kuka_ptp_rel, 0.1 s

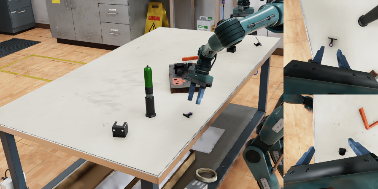R joints 58 75 -61 120 -98 92 -67, 371 -330 192, 0 0 -100, 94 35 1, 110. L joints 86 75 -123 122 -131 72 -51, 342 394 68, 13 32 -94, 92 -38 0, 41. Torso joints 420. Base. Camera -265 1708 776, 50 -75 -42, -85 -53 -7

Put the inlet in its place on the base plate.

L: PTP_REL {A1 -0.92, A2 -0.32, A3 -0.24, A4 -1.17, A5 -0.62, A6 -1.21, A7 0.04}
L: GRIP(37.2)
